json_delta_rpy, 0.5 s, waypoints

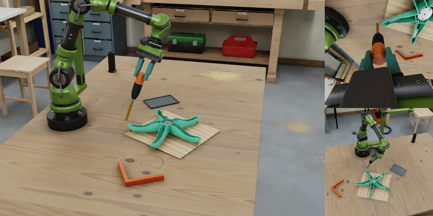R 330 28 236, -30 -35 -89, 95 -8 -29, 31. Camera 788 -1380 809, -23 87 -44, 97 25 -1

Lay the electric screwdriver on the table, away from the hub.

{"arm": {"position": {"x": -107.7, "y": 35.4, "z": -4.5}, "rotation": {"roll": -8.6, "pitch": -11.0, "yaw": -1.7}, "grip": 0.23}}
